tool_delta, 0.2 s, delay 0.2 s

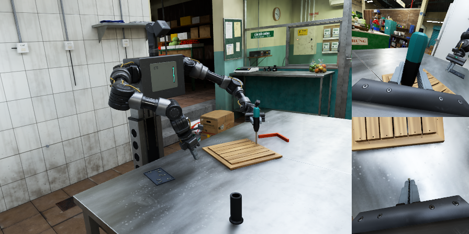R 64 529 1218, 35 92 16, 48 -3 -88, 2. L 420 427 1413, -19 0 -98, -98 0 19, 32. Base. Camera 588, -2 25 97, 100 7 0

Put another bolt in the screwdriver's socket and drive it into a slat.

R599509539496521507501 L494500500500500500468 B500500500
